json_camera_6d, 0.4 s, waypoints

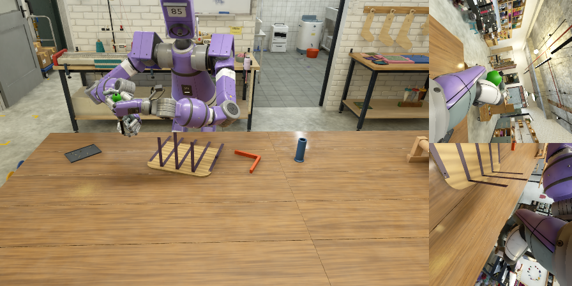R -370 -31 1205, -41 83 -38, 91 38 -14, 0, tips 18 39 106, 20 51 108, 7 45 63, -10 44 56. L -392 -182 1076, -80 -56 23, 57 -60 56, 0, tips 35 -64 103, 20 -38 68, 6 -37 67, -9 -34 61. Base. Camera 1547, 2 -86 -50
{"right": {"position": [-0.370, -0.031, 1.205], "rotation": [-0.028, 0.403, 0.915, 0.912, 0.385, -0.142], "gripper": 0.000, "thumb": [0.018, 0.039, 0.106], "index": [0.020, 0.051, 0.108], "middle": [0.007, 0.045, 0.063], "ring": [-0.010, 0.044, 0.056]}, "left": {"position": [-0.392, -0.182, 1.076], "rotation": [0.176, -0.581, -0.795, 0.574, -0.595, 0.562], "gripper": 0.000, "thumb": [0.035, -0.064, 0.103], "index": [0.020, -0.038, 0.068], "middle": [0.006, -0.037, 0.067], "ring": [-0.009, -0.034, 0.061]}, "base": [0.000, 0.000, 0.000]}

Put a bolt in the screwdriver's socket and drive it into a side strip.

{"right": {"position": [-0.371, -0.033, 1.204], "rotation": [0.010, 0.431, 0.902, 0.807, 0.530, -0.262], "gripper": 0.000, "thumb": [0.019, 0.049, 0.100], "index": [0.021, 0.041, 0.101], "middle": [0.007, 0.045, 0.063], "ring": [-0.010, 0.044, 0.055]}, "left": {"position": [-0.393, -0.181, 1.075], "rotation": [0.174, -0.577, -0.798, 0.557, -0.611, 0.563], "gripper": 0.000, "thumb": [0.034, -0.066, 0.102], "index": [0.021, -0.047, 0.057], "middle": [0.006, -0.044, 0.060], "ring": [-0.011, -0.044, 0.054]}, "base": [0.000, 0.000, 0.000]}
